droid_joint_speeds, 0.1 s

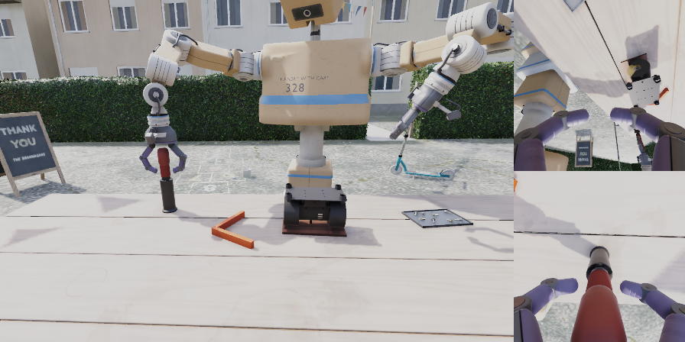R joints 108 40 -134 75 -60 21 -155, 448 -424 126, -1 0 -100, 17 -99 0, 48, tips 0 -33 130, 0 32 131. L joints 103 52 -98 100 -69 34 -49, 371 225 238, -14 -52 -84, 97 -26 0, 24, tips 0 21 130, 0 -20 131. Torso joints 508. Base. Camera 1163 48 366, -93 -23 -28, -24 97 -2

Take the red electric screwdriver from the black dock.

[0.00, 0.00, 0.00, 0.00, 0.00, 0.00, 0.00, 0.62, 0.000, 0.000, 0.000, 0.000, 0.000, 0.000, 0.00, 0.00, 0.00, 0.00, 0.00, 0.00, 0.00, 0.81, 0.000, 0.000, 0.000, 0.000, 0.000, 0.000, 0.000, 0.000, 0.000, 0.00]
